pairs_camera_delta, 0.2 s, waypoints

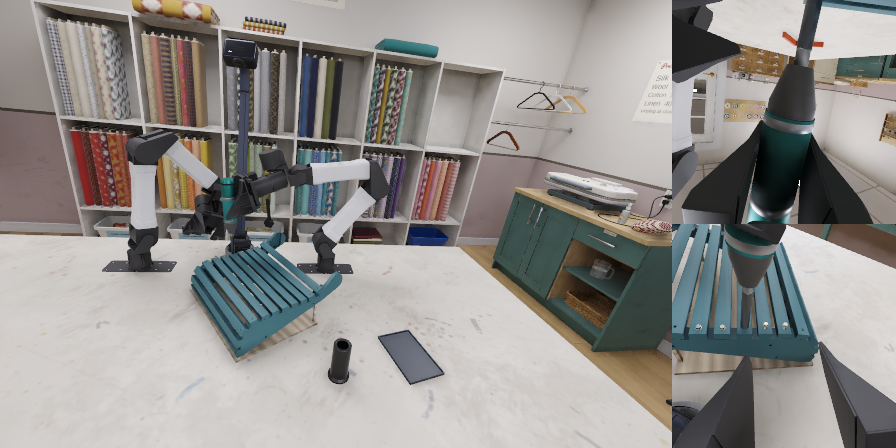R -378 26 936, 34 72 -60, -70 -23 -67, 62. L -313 -27 872, -81 39 -44, 56 31 -76, 37. Camera 556, 11 -92 -37

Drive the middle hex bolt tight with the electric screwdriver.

R: position x=+0 y=+0 z=+0 grip=-1 | L: rotation rx=+0.0 ry=+0.1 rz=+0.0 grip=-10
